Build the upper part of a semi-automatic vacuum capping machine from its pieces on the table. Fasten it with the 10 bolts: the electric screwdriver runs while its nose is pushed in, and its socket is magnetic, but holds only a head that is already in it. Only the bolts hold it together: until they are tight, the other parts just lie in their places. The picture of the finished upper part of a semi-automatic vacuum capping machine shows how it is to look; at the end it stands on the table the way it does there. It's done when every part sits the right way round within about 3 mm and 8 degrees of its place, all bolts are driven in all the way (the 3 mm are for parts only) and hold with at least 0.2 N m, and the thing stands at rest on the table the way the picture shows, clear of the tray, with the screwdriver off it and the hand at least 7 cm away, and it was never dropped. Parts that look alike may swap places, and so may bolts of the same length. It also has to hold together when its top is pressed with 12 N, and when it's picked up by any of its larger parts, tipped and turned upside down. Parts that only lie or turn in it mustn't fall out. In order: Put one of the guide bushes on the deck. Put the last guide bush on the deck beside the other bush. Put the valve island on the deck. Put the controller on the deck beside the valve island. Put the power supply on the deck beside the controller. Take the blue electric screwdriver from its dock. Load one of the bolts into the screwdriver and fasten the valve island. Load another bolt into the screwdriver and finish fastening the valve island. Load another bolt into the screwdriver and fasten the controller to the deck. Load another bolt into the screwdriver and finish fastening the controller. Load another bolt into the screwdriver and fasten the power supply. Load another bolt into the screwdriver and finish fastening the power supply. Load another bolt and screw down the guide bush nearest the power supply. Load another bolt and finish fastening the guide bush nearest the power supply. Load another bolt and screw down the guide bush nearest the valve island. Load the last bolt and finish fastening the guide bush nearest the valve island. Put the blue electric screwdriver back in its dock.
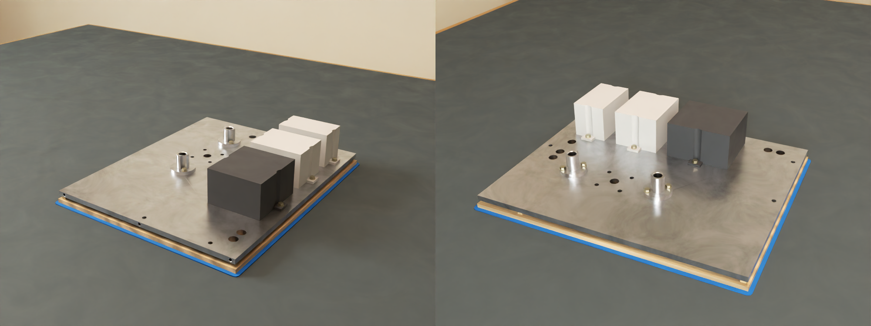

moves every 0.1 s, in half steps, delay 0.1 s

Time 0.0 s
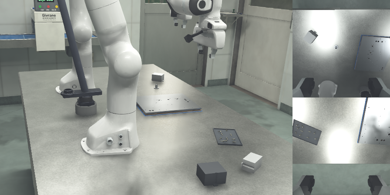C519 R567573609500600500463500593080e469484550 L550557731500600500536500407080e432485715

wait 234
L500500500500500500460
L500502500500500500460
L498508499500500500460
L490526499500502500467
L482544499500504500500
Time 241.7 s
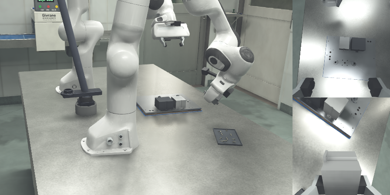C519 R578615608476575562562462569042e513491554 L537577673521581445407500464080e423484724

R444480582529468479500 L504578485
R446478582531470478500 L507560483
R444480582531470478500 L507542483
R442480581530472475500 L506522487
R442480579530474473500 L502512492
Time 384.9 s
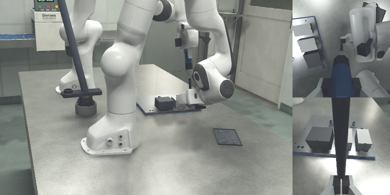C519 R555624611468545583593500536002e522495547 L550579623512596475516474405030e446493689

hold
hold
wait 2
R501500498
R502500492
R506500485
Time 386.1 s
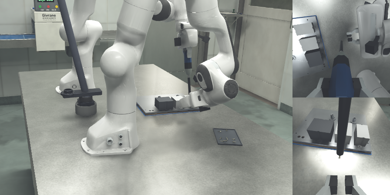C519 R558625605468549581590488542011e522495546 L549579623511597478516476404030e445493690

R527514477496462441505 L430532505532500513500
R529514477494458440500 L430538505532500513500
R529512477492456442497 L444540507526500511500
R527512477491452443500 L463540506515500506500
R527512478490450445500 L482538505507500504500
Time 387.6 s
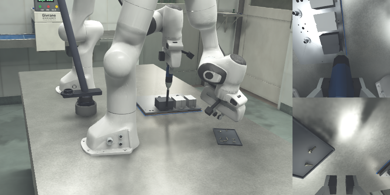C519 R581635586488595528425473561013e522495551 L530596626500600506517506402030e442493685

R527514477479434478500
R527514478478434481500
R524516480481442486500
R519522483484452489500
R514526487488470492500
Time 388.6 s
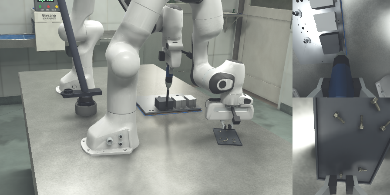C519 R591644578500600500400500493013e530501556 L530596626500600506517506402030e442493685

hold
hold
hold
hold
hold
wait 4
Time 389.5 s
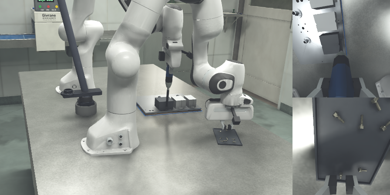C519 R591645578500600500400500492013e530501556 L530596626500600506517506402030e442493685

hold
hold
hold
hold
hold
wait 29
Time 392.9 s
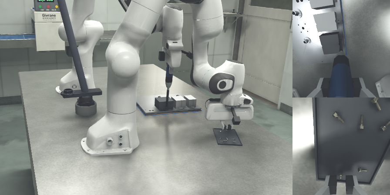C519 R591645578500600500400500492013e530501556 L530596626500600506517506402030e442493685

hold
hold
hold
hold
hold
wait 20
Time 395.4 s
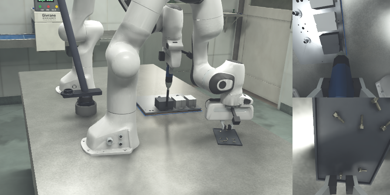C519 R591645578500600500400500492013e530501556 L530596626500600506517506402030e442493685

R500502500 L500500500
L500502500
R500504500 L499502502
R502504501 L499502502
R500504500
R500504500 L500502500
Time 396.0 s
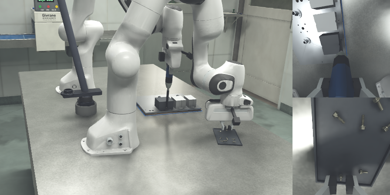C519 R591646578500600500400500492013e531502556 L530597626500600506517506402030e443493685

R500504500
R500506500
R500504500
R500504500 L498500501
R500504500
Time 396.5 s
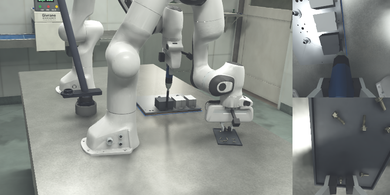C519 R591647578500600500400500492013e532503557 L530597626500600506517506402030e443493685

R500504500 L501500498
hold
L502498501
R500502500 L499498504
L496498501
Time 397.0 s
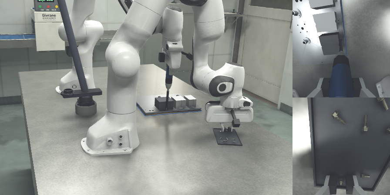C519 R591647578500600500400500492013e532503557 L530598626499600506517506402030e443494685

L497500497
R500502500 L502498501
hold
hold
hold
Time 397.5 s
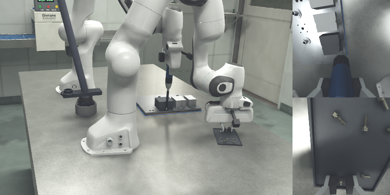C519 R591647578500600500400500492013e532503557 L530598627500600506517506402030e443493685

hold
hold
hold
hold
hold
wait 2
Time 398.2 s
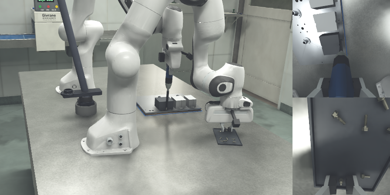C519 R591647578500600500400500492013e532503557 L530598626500600506517506402030e443493685

hold
hold
hold
hold
hold
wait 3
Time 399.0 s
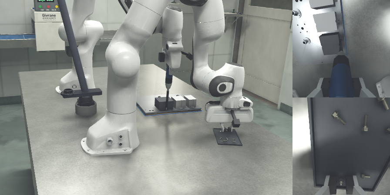C519 R591647578500600500400500492013e532503557 L530598626500600506517506402030e443493685

hold
hold
hold
hold
hold
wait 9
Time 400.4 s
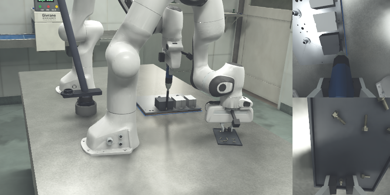C519 R591647578500600500400500492013e532503557 L530598626500600506517506402030e443493685

hold
hold
hold
hold
hold
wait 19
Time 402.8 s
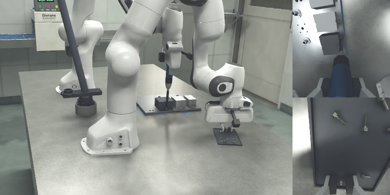C519 R591647578500600500400500492013e532503557 L530598626500600506517506402030e443493685

hold
hold
hold
hold
hold
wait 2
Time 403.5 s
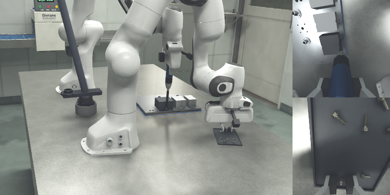C519 R591647578500600500400500492013e532503557 L530598626500600506517506402030e443493685

hold
hold
hold
hold
hold
hold
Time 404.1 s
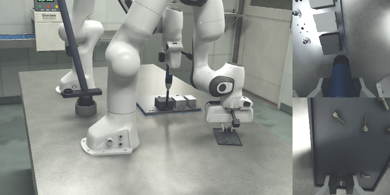C519 R591647578500600500400500492013e532503557 L530598626500600505517505402030e443493685

hold
hold
hold
hold
hold
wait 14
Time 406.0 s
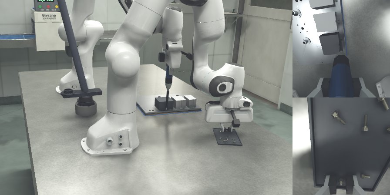C519 R591647578500600500400500492013e532503557 L530598626500600506517506402030e443493685

hold
hold
hold
hold
hold
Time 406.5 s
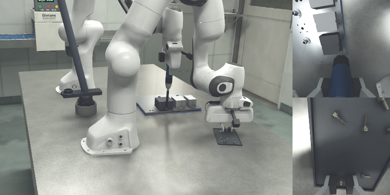C519 R591647578500600500400500492013e532503557 L530598626500600505517505402030e443493685

hold
hold
hold
hold
hold
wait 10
